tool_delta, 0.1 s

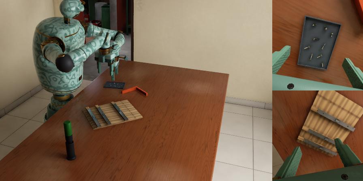R -177 677 1580, 0 100 0, 91 0 -42, 70. L -150 857 1937, 0 100 0, -15 0 -99, 110. Base. Camera 937, 0 45 89, 100 -1 0

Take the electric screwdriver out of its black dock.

R500500500 L500500492500500500500
